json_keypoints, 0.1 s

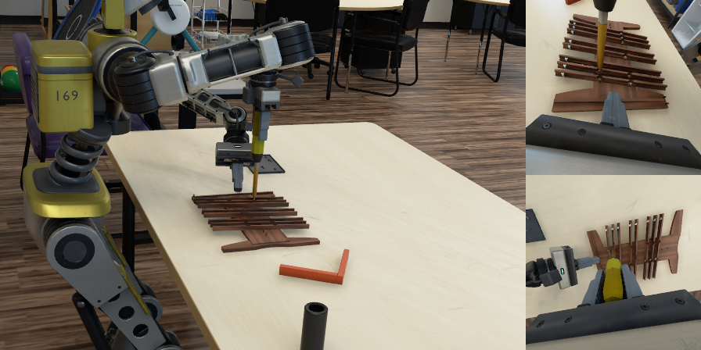R 399 8 956, 1 0 -100, 0 -100 0, 31. L 377 77 792, -20 -76 -62, -97 26 0, 0. Base. Camera -263 -1587 1481, 37 86 -34, 93 -37 7
{"right": {"points": [397.8, 8.4, 1075.7, 398.6, 33.2, 955.6, 398.6, -17.4, 955.8]}, "left": {"points": [401.6, 168.3, 866.3, 367.8, 79.6, 792.2, 387.2, 74.5, 792.2]}, "base": [0.0, 0.0, 0.000]}

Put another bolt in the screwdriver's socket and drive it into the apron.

{"right": {"points": [397.8, 8.4, 1070.7, 398.6, 28.3, 950.7, 398.6, -12.4, 950.8]}, "left": {"points": [401.6, 168.3, 861.3, 367.8, 79.6, 787.2, 387.2, 74.5, 787.3]}, "base": [-0.1, 0.0, 0.000]}
